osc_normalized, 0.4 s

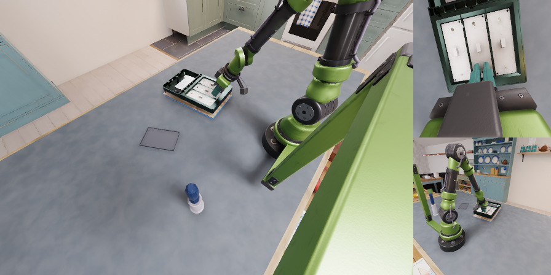R 367 3 69, 45 7 -89, 15 -99 0, 9. Camera 27 448 533, 36 -41 -84, -75 -67 0

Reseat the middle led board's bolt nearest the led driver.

[-0.002, 0.002, 0.012, 0.000, 0.000, 0.000, 0.55]
